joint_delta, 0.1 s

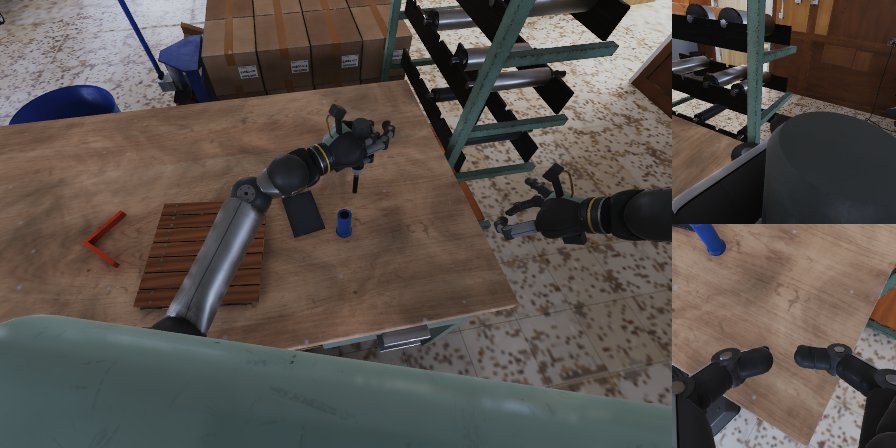R joints 5 67 -5 117 -64 -3 154, 502 -293 243, 41 51 -76, 77 -64 -2, 14, tips 0 -17 129, 23 103 129, 0 15 130, -23 103 129. L joints 11 10 -15 106 -35 -12 115, 624 -30 346, 66 -75 2, -75 -66 2, 0, tips 0 -1 138, 23 32 52, 0 17 77, -23 34 48. Torso joints 818. Base. Camera 121 7 769, 51 7 -86, 14 -99 0

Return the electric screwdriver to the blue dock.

R499500501499501501499500t500500500i500501499m500500500 L516547506425418635504500t500497499i497459468m503474442r503454471 B500500500
